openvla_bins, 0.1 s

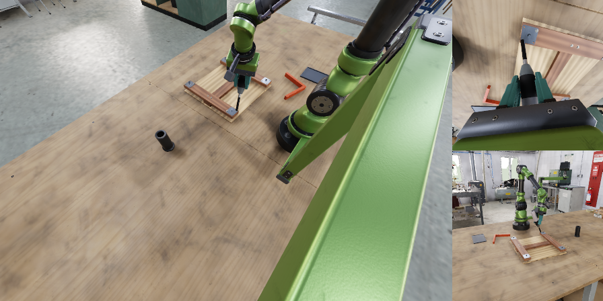R 59 -255 575, 7 24 97, -95 -27 13, 32. Camera 527, 0 -47 -88

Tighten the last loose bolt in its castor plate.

129 127 127 125 127 129 61
